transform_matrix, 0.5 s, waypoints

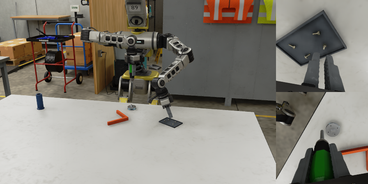R 342 26 225, 0 0 -100, 71 71 0, 27. L 526 294 37, -7 34 -94, -98 -21 0, 10. Base. Camera 2005 431 697, -92 -20 -33, -21 98 -1
right matrix: -0.707 0.707 0.005 0.342 0.707 0.707 -0.002 0.026 -0.005 0.002 -1.000 0.225; gripper: 0.027
left matrix: 0.201 -0.977 -0.069 0.526 -0.917 -0.212 0.338 0.294 -0.345 -0.004 -0.939 0.037; gripper: 0.010
base: 0.000 0.000 0.000

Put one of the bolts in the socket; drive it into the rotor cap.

right matrix: -0.707 0.707 0.005 0.342 0.707 0.707 -0.002 0.026 -0.005 0.002 -1.000 0.226; gripper: 0.000
left matrix: 0.254 -0.963 -0.090 0.525 -0.904 -0.269 0.333 0.293 -0.345 -0.003 -0.938 0.019; gripper: 0.013
